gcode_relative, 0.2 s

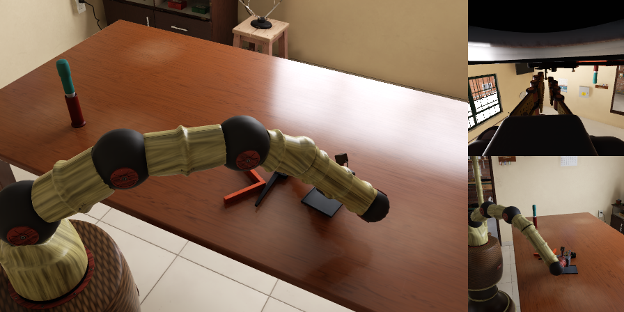R 750 15 53, 0 99 -16, -100 0 -1, 8. Base. Camera 56 -720 901, 41 64 -65, 84 -54 0

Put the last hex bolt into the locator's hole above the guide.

G91 G1 X-0.4 Y0.0 Z-1.9 A0.0 B0.0 C0.0 S6.2
